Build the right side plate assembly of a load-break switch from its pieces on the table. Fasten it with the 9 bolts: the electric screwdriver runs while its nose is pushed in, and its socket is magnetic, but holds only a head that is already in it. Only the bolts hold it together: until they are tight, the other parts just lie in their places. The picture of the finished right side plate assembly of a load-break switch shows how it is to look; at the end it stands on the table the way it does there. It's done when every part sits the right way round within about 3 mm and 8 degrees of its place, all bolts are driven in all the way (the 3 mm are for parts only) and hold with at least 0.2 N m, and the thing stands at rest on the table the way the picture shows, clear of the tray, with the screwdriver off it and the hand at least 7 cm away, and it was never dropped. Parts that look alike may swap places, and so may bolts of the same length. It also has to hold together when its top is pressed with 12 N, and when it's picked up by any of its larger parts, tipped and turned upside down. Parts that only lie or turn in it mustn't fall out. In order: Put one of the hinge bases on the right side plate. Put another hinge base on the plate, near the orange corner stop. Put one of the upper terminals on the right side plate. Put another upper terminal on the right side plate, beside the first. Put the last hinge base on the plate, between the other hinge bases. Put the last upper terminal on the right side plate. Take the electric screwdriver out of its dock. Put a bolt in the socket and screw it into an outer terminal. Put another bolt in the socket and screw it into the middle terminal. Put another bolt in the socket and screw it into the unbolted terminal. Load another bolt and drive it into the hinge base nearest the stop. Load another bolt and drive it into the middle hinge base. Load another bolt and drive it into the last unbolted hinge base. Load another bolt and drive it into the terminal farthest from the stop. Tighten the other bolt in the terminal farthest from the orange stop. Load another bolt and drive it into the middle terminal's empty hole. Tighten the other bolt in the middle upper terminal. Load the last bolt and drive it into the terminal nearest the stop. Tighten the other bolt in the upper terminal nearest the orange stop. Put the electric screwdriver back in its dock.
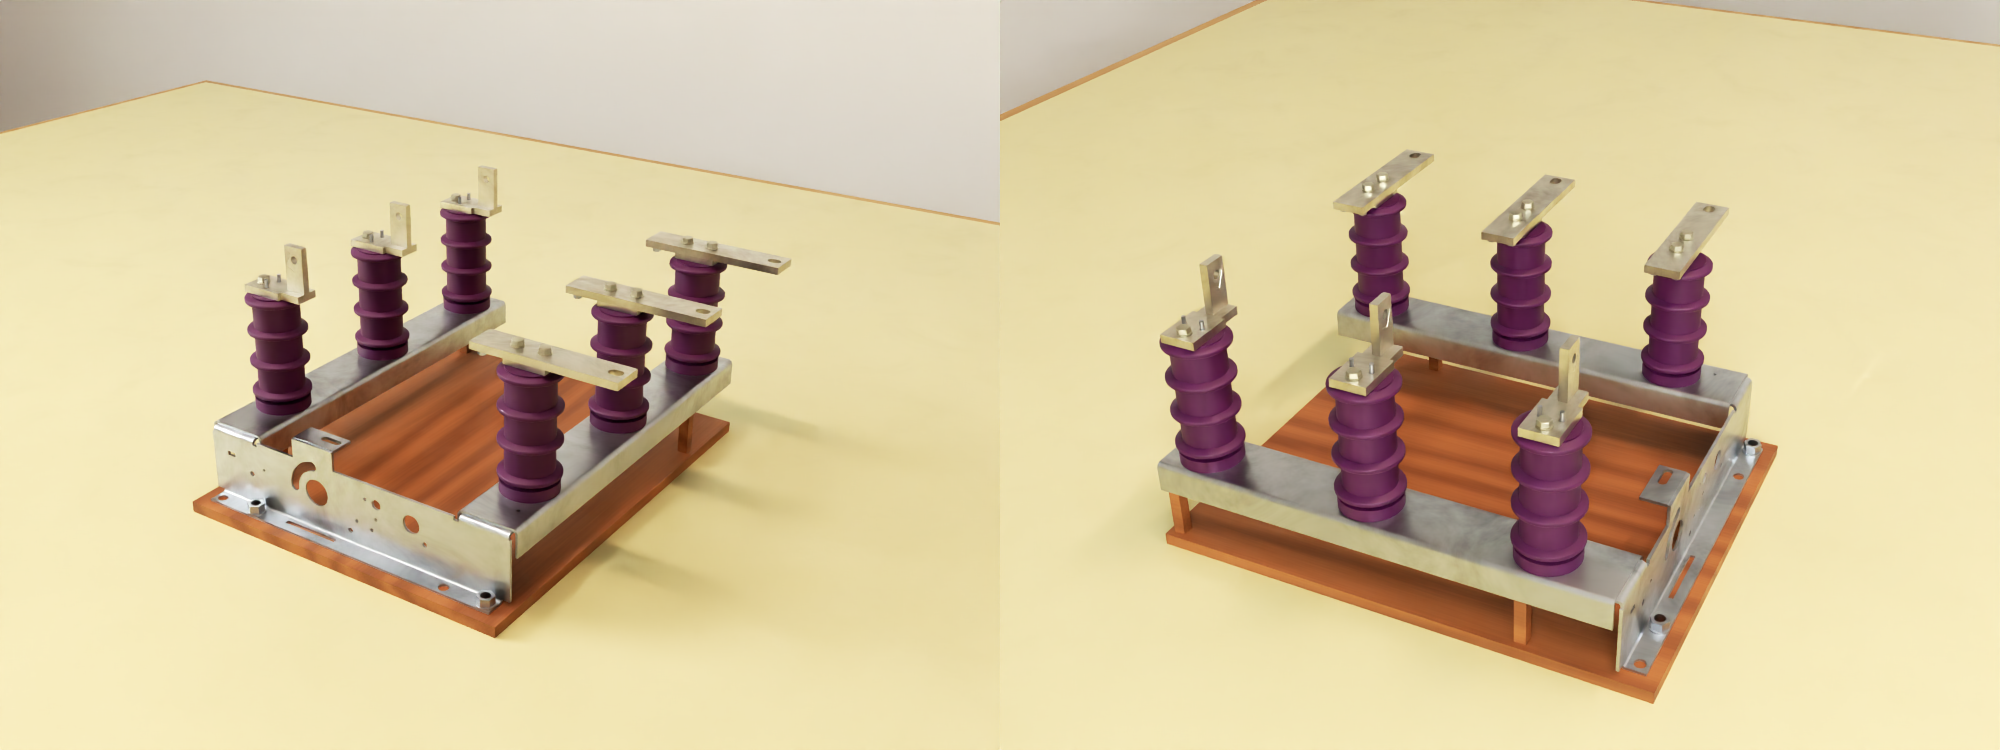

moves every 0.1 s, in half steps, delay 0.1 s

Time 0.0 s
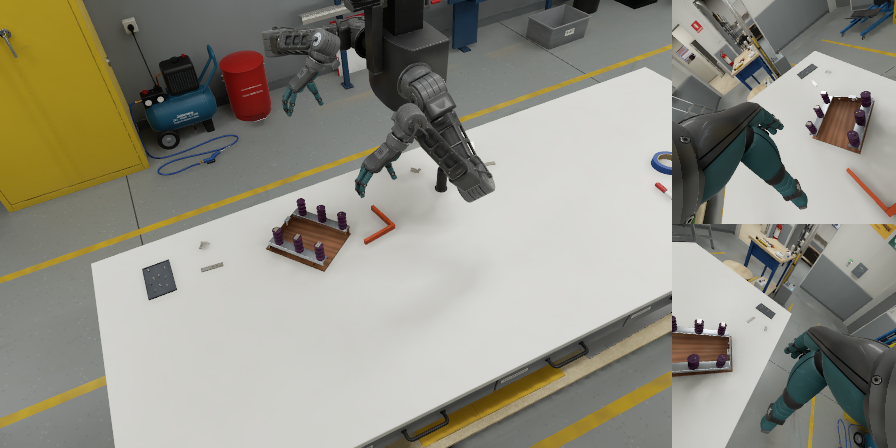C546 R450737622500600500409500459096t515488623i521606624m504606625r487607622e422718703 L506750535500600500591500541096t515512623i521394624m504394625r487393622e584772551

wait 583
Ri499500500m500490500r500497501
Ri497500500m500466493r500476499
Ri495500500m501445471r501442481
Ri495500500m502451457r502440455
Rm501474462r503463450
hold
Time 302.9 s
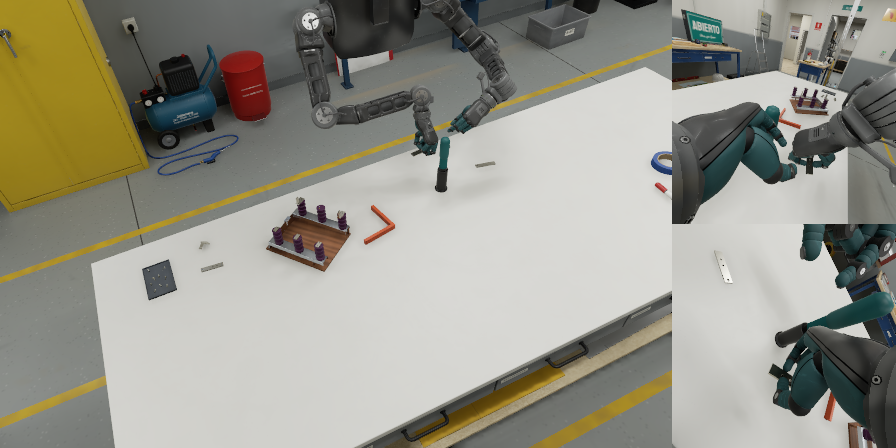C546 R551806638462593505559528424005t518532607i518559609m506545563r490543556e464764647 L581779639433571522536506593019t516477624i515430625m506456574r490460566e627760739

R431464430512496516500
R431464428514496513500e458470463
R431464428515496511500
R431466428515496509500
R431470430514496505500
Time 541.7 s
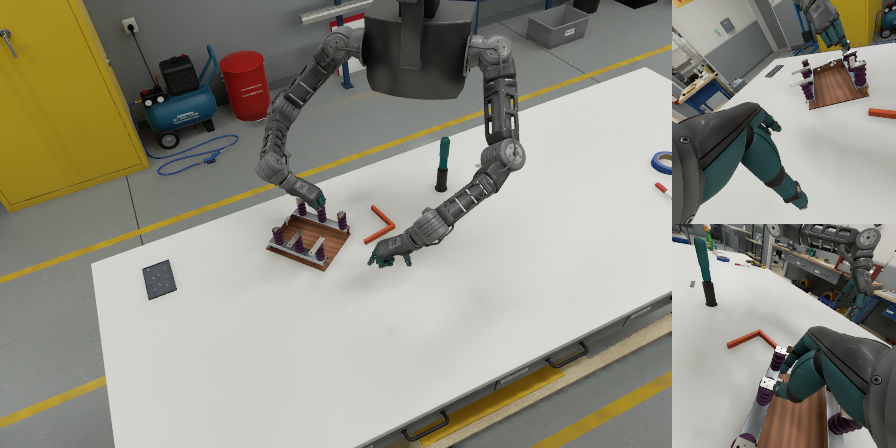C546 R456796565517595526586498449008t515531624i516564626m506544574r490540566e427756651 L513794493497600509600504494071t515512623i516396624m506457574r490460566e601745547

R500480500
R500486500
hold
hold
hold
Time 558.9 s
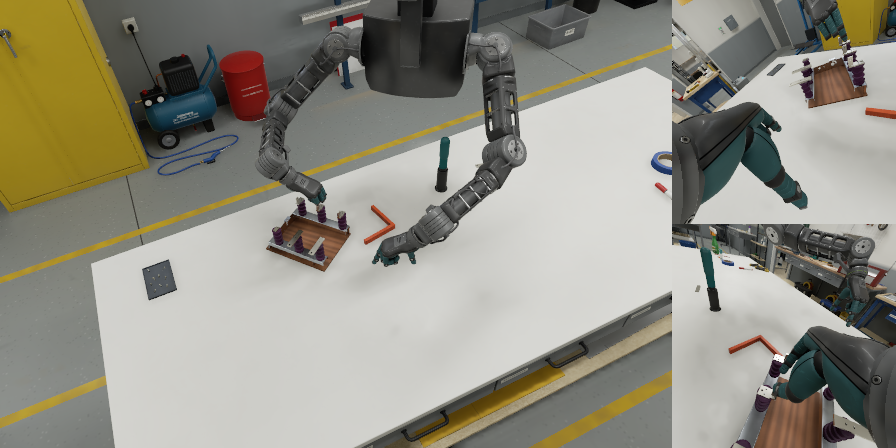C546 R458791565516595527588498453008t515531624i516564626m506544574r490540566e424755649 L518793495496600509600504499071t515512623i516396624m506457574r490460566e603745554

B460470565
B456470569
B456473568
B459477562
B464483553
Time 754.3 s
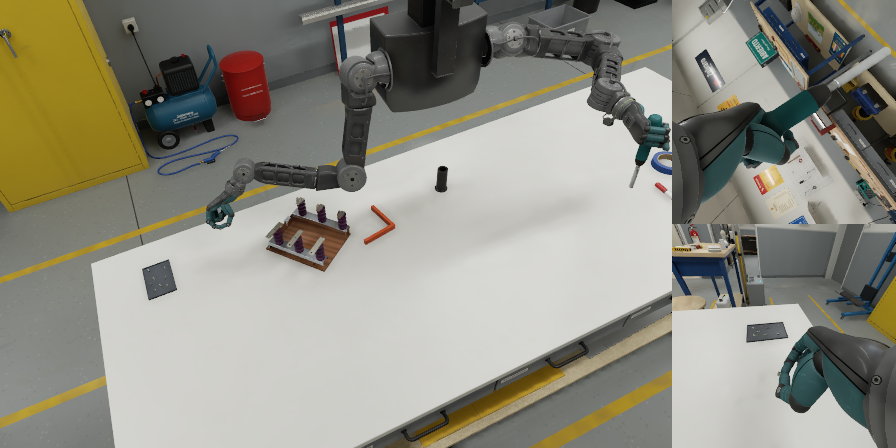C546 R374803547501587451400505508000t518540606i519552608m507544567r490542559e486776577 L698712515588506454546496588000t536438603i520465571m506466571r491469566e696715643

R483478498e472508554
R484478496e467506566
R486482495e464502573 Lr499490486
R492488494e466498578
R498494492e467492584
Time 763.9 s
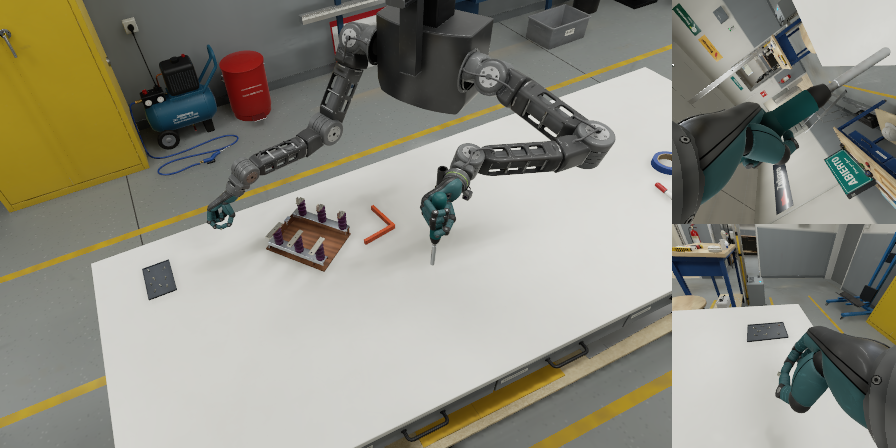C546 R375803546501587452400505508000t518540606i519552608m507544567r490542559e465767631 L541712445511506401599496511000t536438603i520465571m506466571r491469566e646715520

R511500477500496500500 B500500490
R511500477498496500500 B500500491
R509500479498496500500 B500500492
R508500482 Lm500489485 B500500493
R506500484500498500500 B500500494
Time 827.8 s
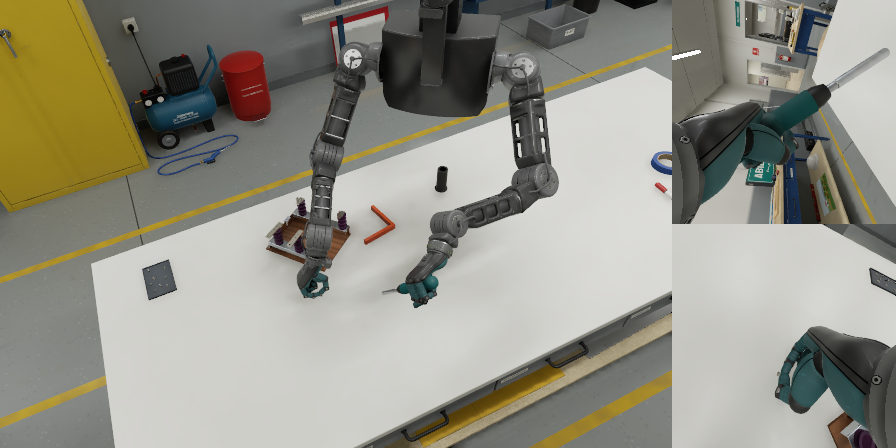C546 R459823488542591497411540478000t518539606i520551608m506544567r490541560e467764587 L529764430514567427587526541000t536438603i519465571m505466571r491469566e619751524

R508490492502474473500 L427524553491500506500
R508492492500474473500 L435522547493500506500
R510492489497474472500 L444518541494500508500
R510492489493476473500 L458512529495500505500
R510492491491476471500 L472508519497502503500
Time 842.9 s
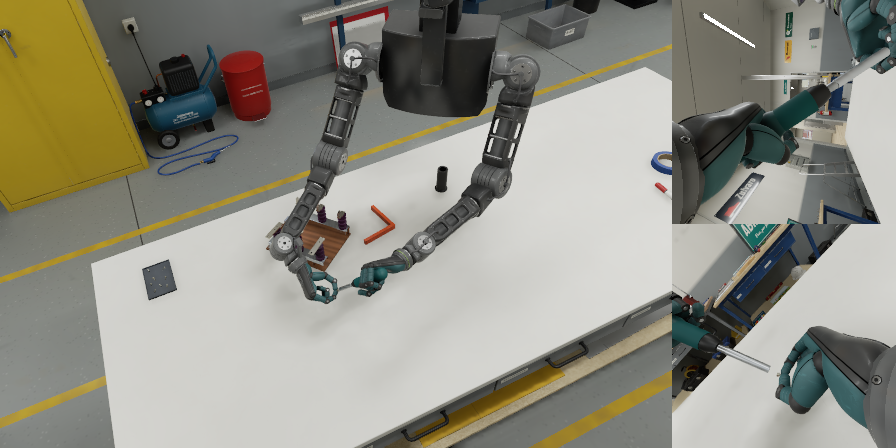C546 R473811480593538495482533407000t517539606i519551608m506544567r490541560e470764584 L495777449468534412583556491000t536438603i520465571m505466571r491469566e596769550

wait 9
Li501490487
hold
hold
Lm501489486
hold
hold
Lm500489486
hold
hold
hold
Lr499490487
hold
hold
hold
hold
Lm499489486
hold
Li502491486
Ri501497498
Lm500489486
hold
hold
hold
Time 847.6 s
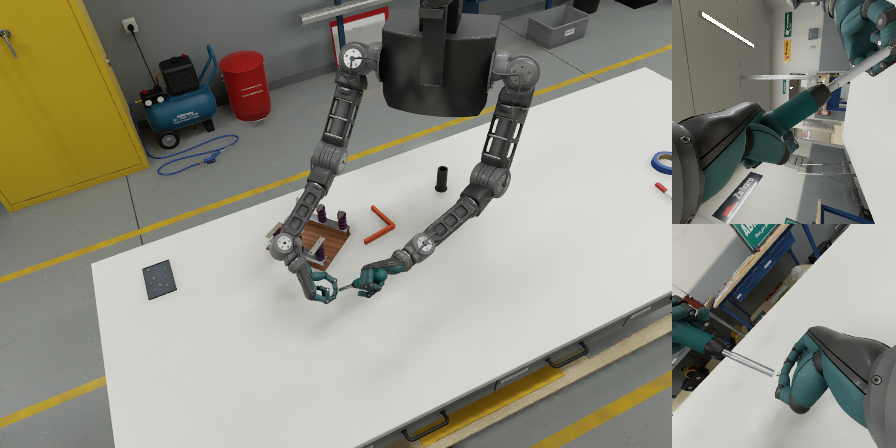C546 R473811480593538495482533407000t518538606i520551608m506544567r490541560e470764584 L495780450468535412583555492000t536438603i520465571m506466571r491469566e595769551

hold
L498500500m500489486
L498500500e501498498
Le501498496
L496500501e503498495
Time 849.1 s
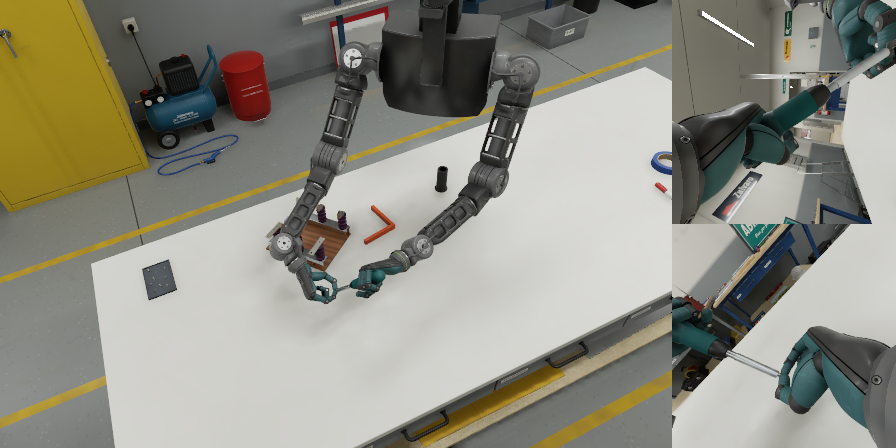C546 R473811480593538495482533407000t518538606i519551608m506544567r490541560e470764584 L494781450468535412583556492000t536438603i519465571m505466571r491469566e594769552

L498500500e500500500
L499500502
Li502491486
hold
hold
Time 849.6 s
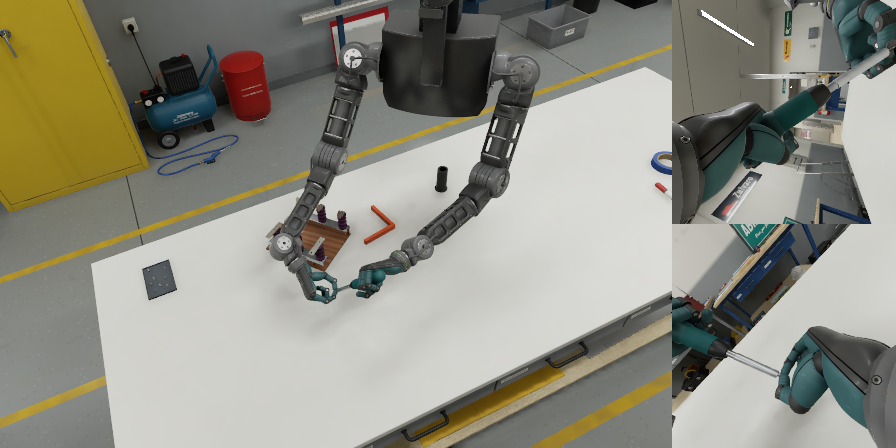C546 R473811480593538495482533407000t518538606i519551608m506544567r490541560e470764584 L494781450468535412583556492000t536438603i520465571m505466571r491469566e595769551

hold
Lm501489486
hold
Lr500490487
hold
Lm500489486
hold
hold
Lr499490487
hold
hold
hold
hold
hold
Rt501503498 Lm499489486
hold
hold
Ri500498499
Lm500489486
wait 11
Li501490487
hold
hold
Lm501489486
hold
hold
Lm500489486
Li502490487
L498498500498502500500
L498498499495506503500
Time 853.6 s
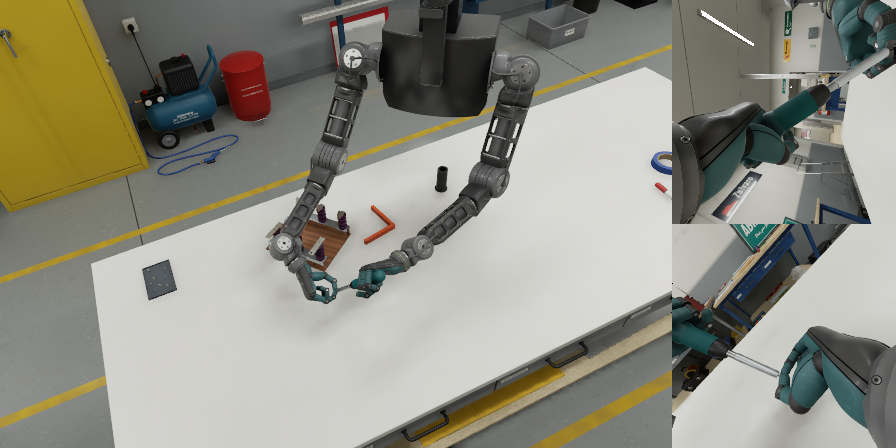C546 R473811480593538495482533407000t518538606i519551608m506544567r490541560e470764584 L494781450468535412583556492000t536438603i520465571m506466571r491469566e595769551

L496496499491512506500
L490494500489516507500e501492485
L490492500487516507500e503488479
L490490502488516509500e504486474
Rt501503499 L493494504491512506500
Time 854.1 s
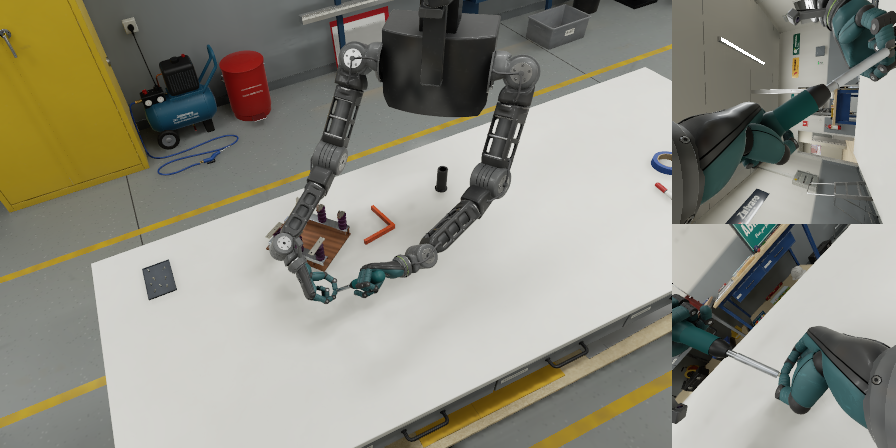C546 R473811480593538495482533407000t518538606i519551608m506544567r490541560e470764584 L491779450455524414577559476000t536438603i520465571m506466571r491469566e595767548

Le504496491
L500502502505492497500
L508508498516480490500i502491486
L510512498521472486500
L512512497521470486500
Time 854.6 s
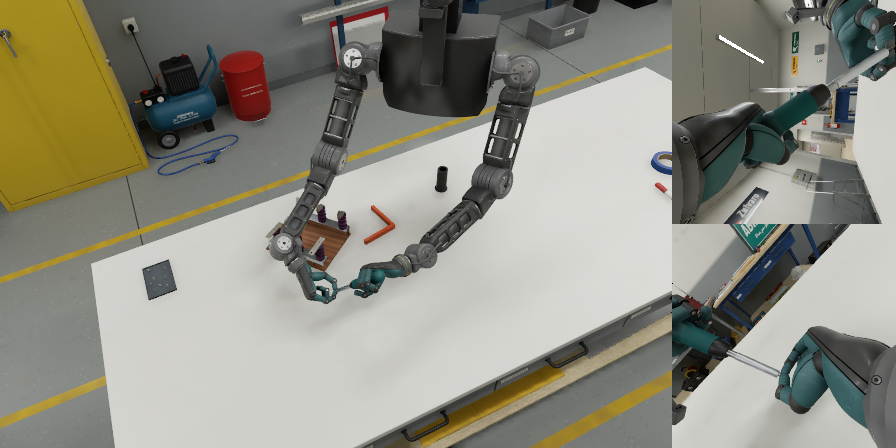C546 R473811480593538495482533407000t518538606i519551608m506544567r490541560e470764584 L492780450460529413580558483000t536438603i520465571m506466570r491469566e596767547

L512510499521472486500m499489486r499490487
Ri501497498 L513508501521472486500
L511506501516476488500e479506524
L507502504511484493500
L502498501500498500500m500489486e504500499
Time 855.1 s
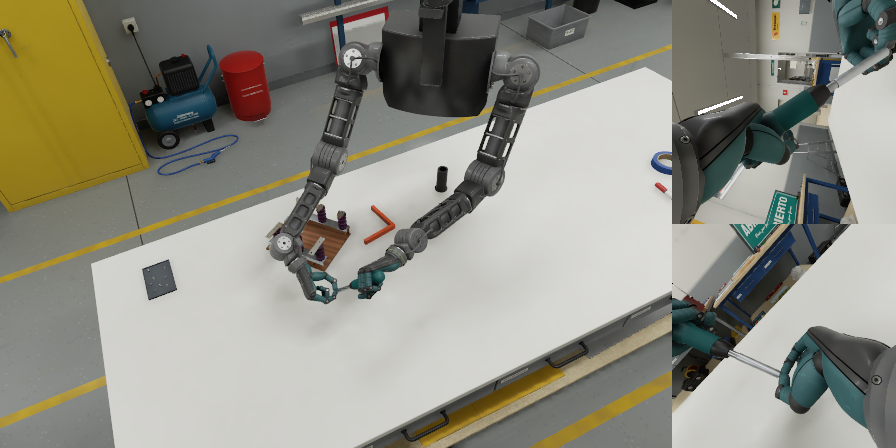C546 R473811480593538495482533407000t518539606i520551608m506544567r490541560e470764584 L496783450484547413586549511000t536438603i520465571m505466570r491469566e592769554

L493494498489514507500
L491494498489514507500
L496498499495506503500
hold
Li501490486
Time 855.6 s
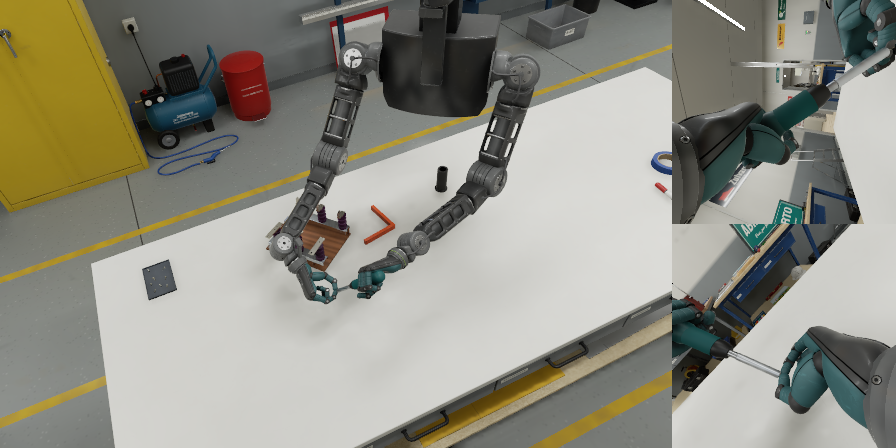C546 R473811480593538495482533407000t518538606i520551608m506544567r490541560e470763584 L495782450477541412585553502000t536438603i520465571m505466570r491469566e593769553

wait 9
Lm501489487
hold
hold
hold
Lm500489487
hold
hold
hold
hold
Li502491486
hold
hold
hold
hold
hold
hold
hold
Lm499489487
hold
hold
hold
hold
Lm500489487
hold
hold
hold
R500500500i500498499
Rt501502499
R498502500m500499501r500500501
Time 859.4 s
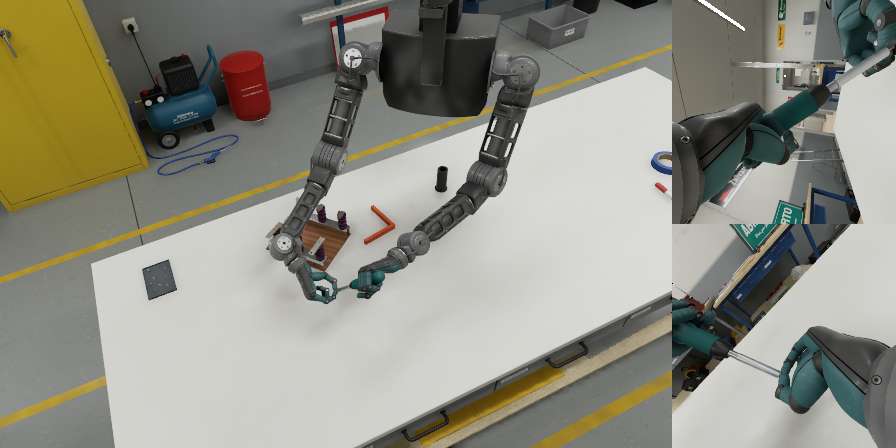C546 R473811480593538495482533407000t518538606i520551608m506544567r490541560e470764584 L495782450477541412585553502000t536438603i520465571m505466570r491469566e593769553

R496506501
R495508503i500499499m500500502
R493510506r500500501 Lm501489487
R491512506t499501499
R489512507m500500501
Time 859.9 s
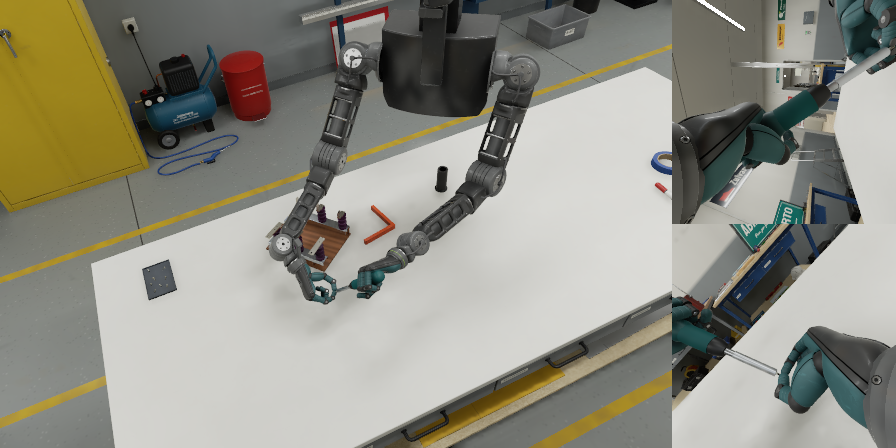C546 R472813481593538495482533407000t519539606i519551608m506544569r490541561e470763584 L495782450477541412585553502000t536438603i520465571m506466570r491469566e593769553

R491510504i500498499r500500501
hold
Lm500489487r500490488
Rt500501500
R500500500m500500501
hold
hold
hold
Lm499489487
hold
Lr499490487
hold
Li501490486
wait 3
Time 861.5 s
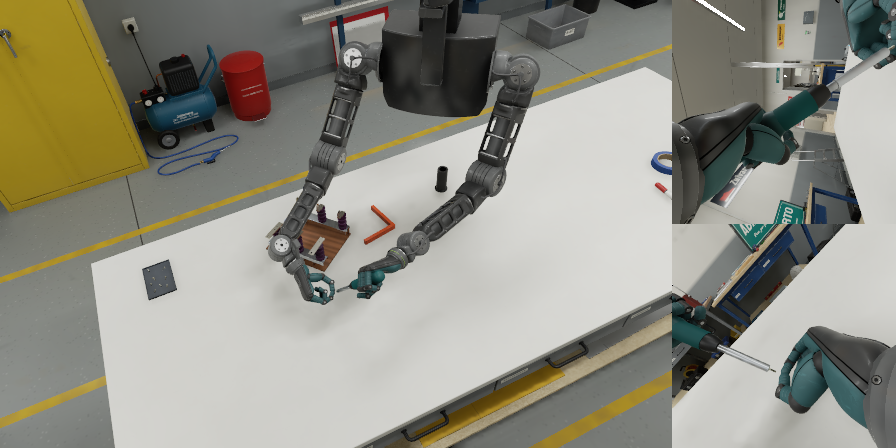C546 R471815482593538495482533407000t518539606i519550607m507544570r490541562e469763584 L495782450477541412585553502000t536438603i520465571m506466571r491469566e593769553

Lm500489487
hold
hold
hold
hold
hold
hold
hold
hold
Lm501489487
hold
hold
hold
Lm500489487r499490487
hold
hold
hold
hold
Li502491486
hold
hold
hold
hold
Lm499489487
hold
hold
hold
hold
Lm500489487
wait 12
Lm501489487
hold
hold
hold
Lm500489487
hold
hold
hold
hold
hold
hold
Lm499489487
hold
hold
Li501490487
hold
hold
Lm500489487
hold
hold
hold
hold
hold
Li502491486
hold
Lm501489487
hold
hold
hold
hold
hold
Lm500489486
hold
hold
hold
hold
Lm499489487
hold
hold
hold
hold
Li501491486
L500494500
L500484498e517498484
L500468498m500489487
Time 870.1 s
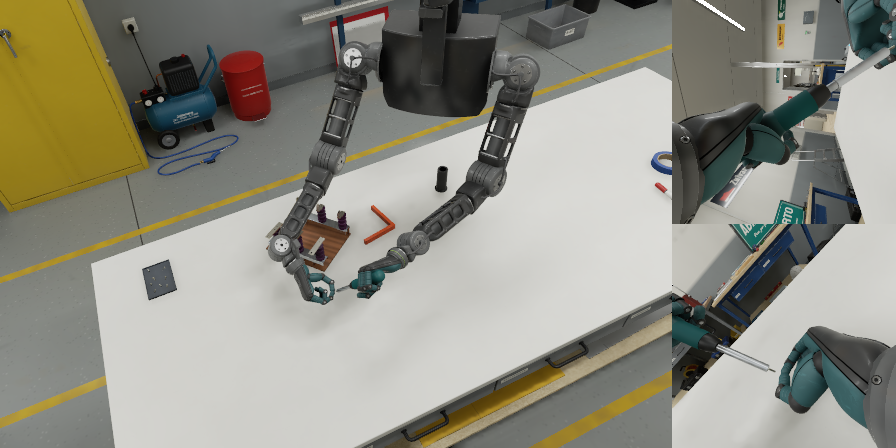C546 R471815482593538495482533407000t518539606i519550607m507544570r490541562e469763584 L495782450477541412585553502000t536438603i519465571m505466570r491469566e593769553

L500452498e534490461
L498438500
L500426500
L500424502
L500430502
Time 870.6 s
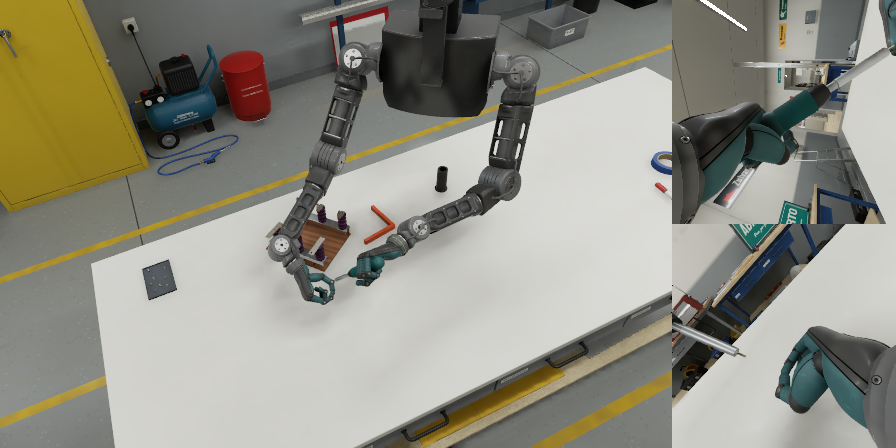C546 R471815482593538495482533407000t518539606i519550607m507544570r490541562e469763584 L495766450477541412585553502000t536438603i519465571m505466570r491469566e601766544

L500444500m501489487
L500460500
L500476500
hold
hold
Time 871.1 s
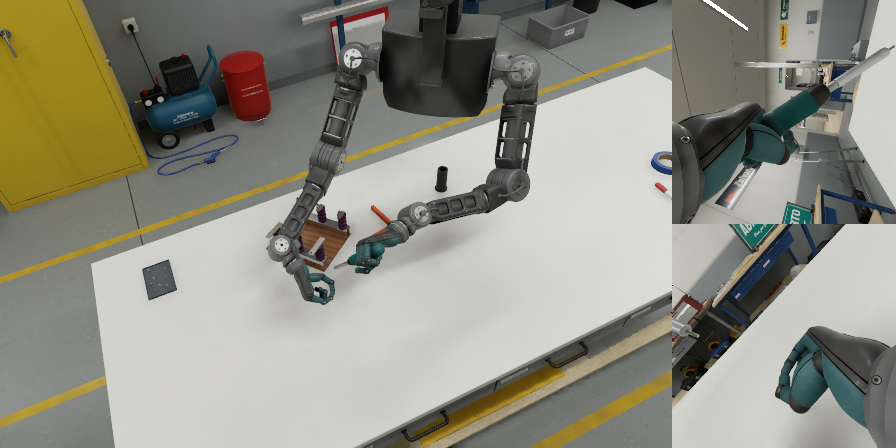C546 R471815482593538495482533407000t518539606i519550607m507544570r490541562e469763584 L495755450477541412585552502000t536438603i519465571m506466570r491469566e605762536

hold
hold
Lm500489487
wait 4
Li502491486
hold
Lm499489487
hold
hold
R500494500
R500484500
R500468498
R498452499
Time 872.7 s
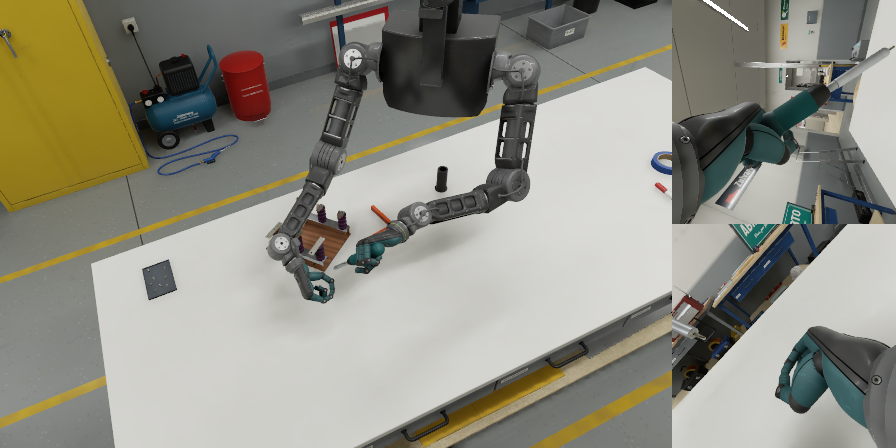C546 R471812482593538495482533407000t518539606i519550607m507544570r490541562e469764585 L495755451477541412585553502000t536438603i520465571m505466570r491469566e605762536

R498436499e483506525 Lm500489487
R500424500500500500500
R498424500 Lr500490487
R500430498
R500448498
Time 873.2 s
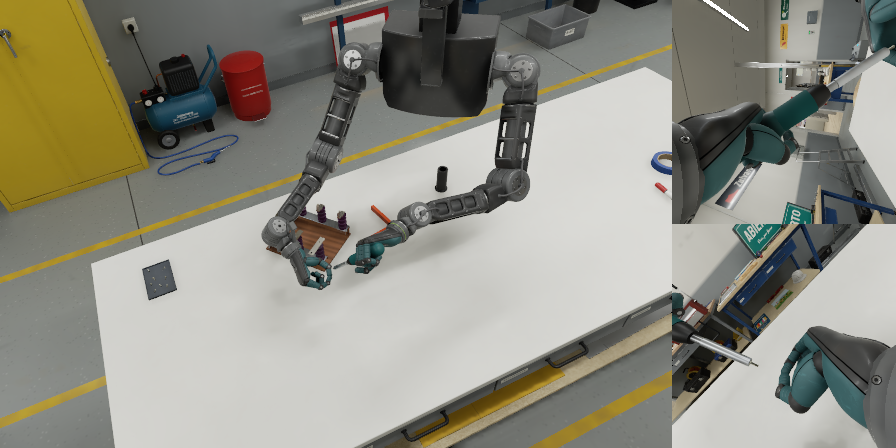C546 R470794482592538495481533407000t518539606i519550607m507544570r490541562e466766590 L495755451477541412585553502000t536438603i520465571m505466570r491469566e605762536

R500464500
R500480502
L500498500r499490487
Lm501489487
R500500498
hold
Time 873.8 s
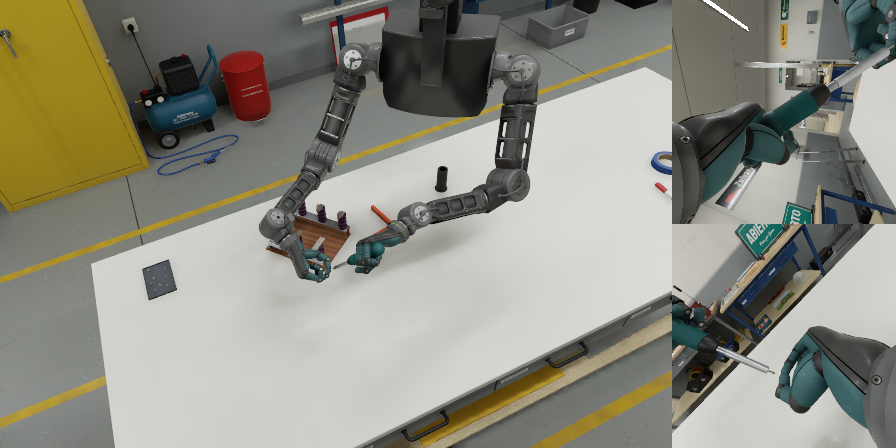C546 R470787482592538495481533407000t518539606i519550607m507544570r490541562e465765591 L495755450477541412585553502000t536438603i520465571m506466570r491469566e605762536

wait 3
Lm500489487
hold
B500499494
B498498483
Lm499489487 B496497469
B495495457
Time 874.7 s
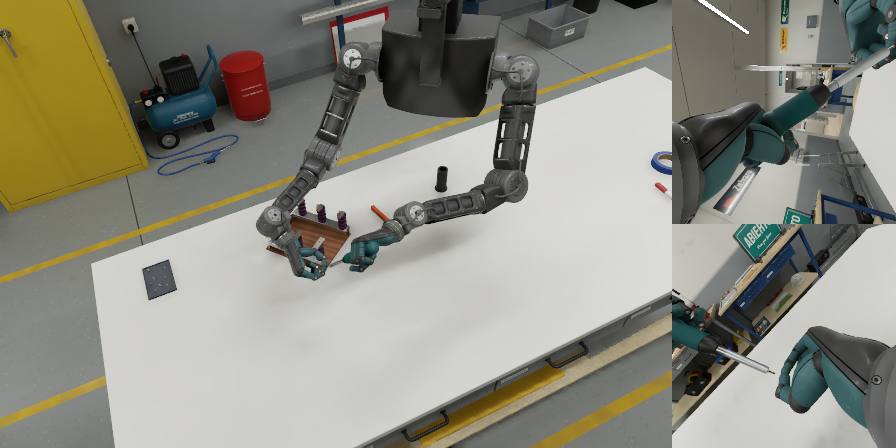C546 R466787485592538492478532408000t518539606i519550607m507544570r490541562e464765593 L489755453474541412585553499000t536438603i520465571m506466570r491469566e603762536

B494494446
Li501490486 B494493438
B493492431
B493491427
B494490425
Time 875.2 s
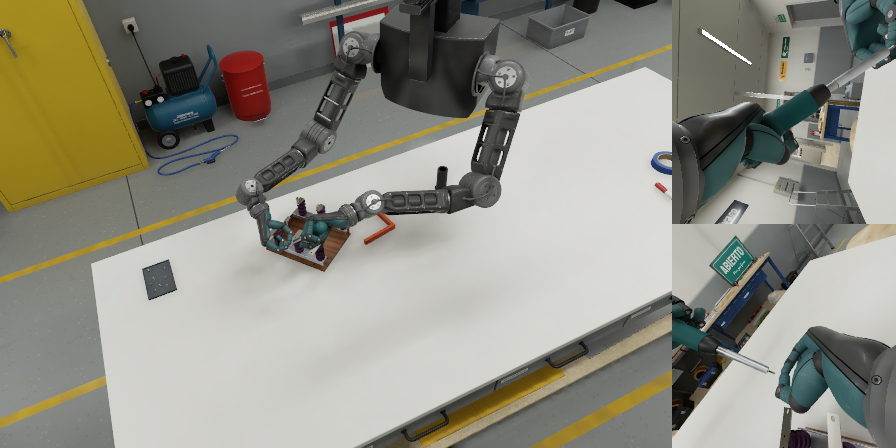C546 R436787515588538471458532415000t518539606i519550607m507544570r490541562e460765618 L452755478455541420583553480000t536438603i519465571m505466570r491469566e583762533

B494490426
Lm500489487 B494491428
B495491434
B497492441
B498493451
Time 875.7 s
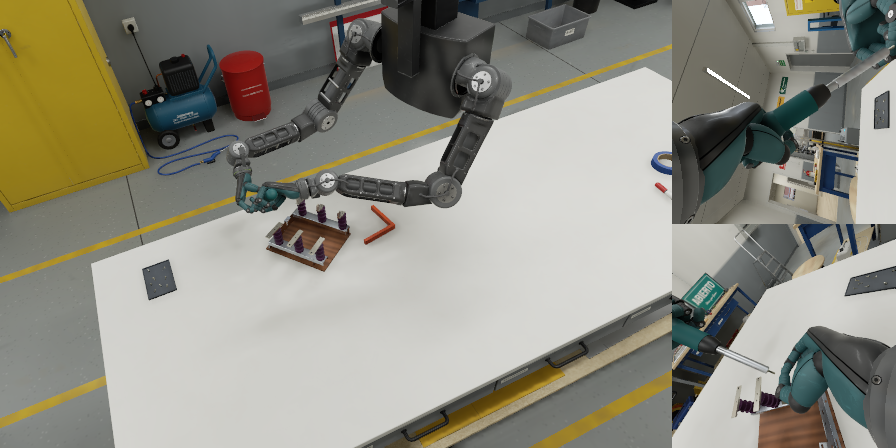C546 R410787557577538449437533429000t518539606i519550607m507544570r490541562e460765650 L415755517436541435575552459000t536438603i519465571m505466570r491469566e556762535

B499494462
B499496475
Lm501489487 B499499488
hold
Lr499490487
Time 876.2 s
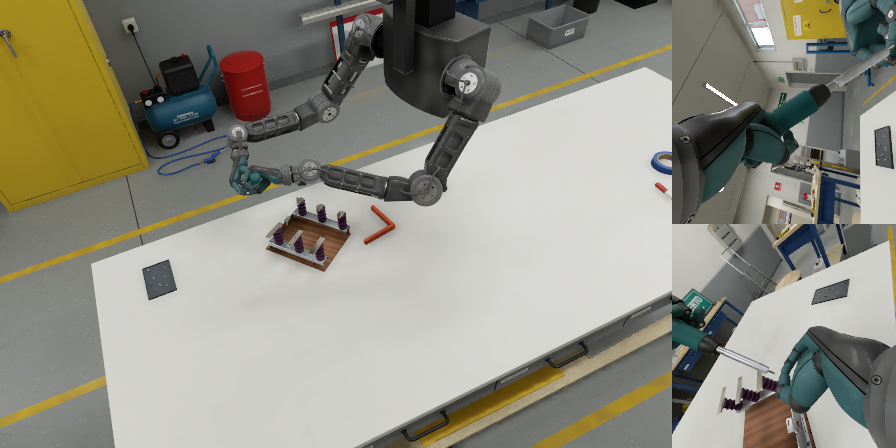C546 R403787574571538441430533436000t518539606i519550607m507544570r490541562e463765664 L404755534429541442570553451000t536438603i519465571m506466570r491469566e543762538

L498498499502502500500
L499498502
hold
hold
Li502491486m500489487
hold
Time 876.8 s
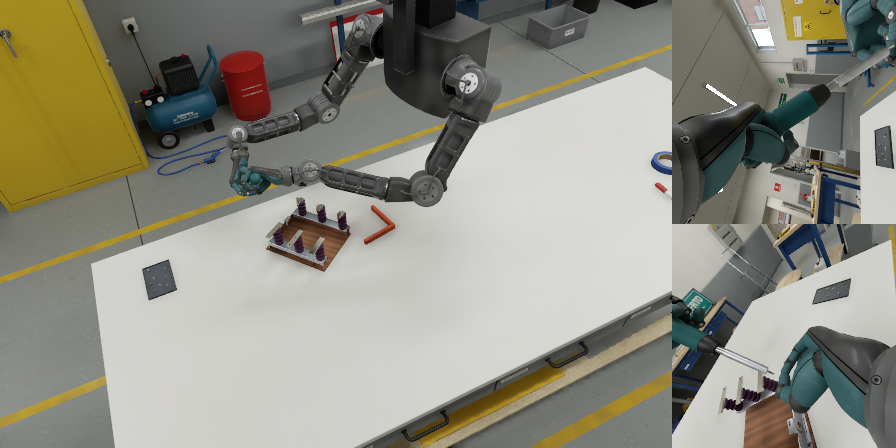C546 R403787574571538441430532436000t518539606i519550607m507544570r490541562e463765664 L404755534429541443569553451000t536438603i520465571m506466570r491469566e543761537

hold
hold
hold
Lm499489487
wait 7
Lm500489487
hold
L500496498
L501492496
L502488493500500498500
L506486492495500497500
L506484492491500496500
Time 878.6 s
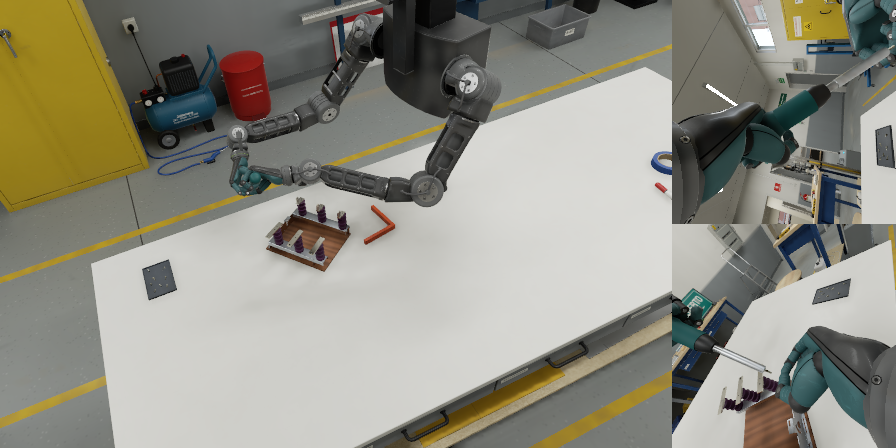C546 R403787574571538441430533436000t518539606i519550607m507544570r490541562e463765664 L404754533429541443570552451000t536438603i520465571m505466570r491469566e543761536

L507482496484500494500
L509482502477500491500m501489487
L508488506472502488500
L509490510468502487500
L509492510468502487500
